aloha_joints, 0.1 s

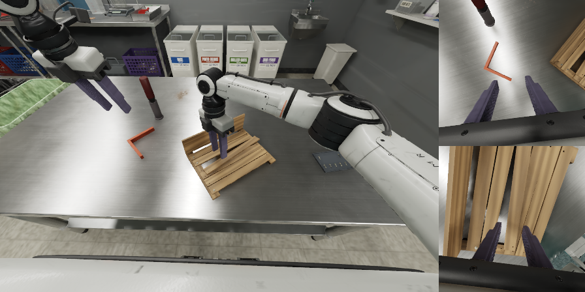R joints 81 -1 -87 60 85 -97 112, 485 12 79, -14 -9 -99, -76 -63 16, 44. L joints 99 59 -81 95 91 -96 26, 514 329 255, 20 -4 -98, -17 -98 1, 56. Torso joints 324. Base. Head 2 51. Camera 146 2 528, 63 2 -78, 3 -100 0
[1.732, 1.037, -1.408, 1.666, 1.594, -1.674, 0.460, 0.44, 1.422, -0.014, -1.511, 1.050, 1.489, -1.695, 1.949, 0.34, 0.324, 0.000, 0.000, 0.000, 0.029, 0.888]

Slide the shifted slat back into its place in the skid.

[1.732, 1.037, -1.408, 1.665, 1.594, -1.675, 0.460, 0.44, 1.415, -0.012, -1.514, 1.050, 1.484, -1.689, 1.947, 0.34, 0.324, 0.000, 0.000, 0.000, 0.028, 0.888]
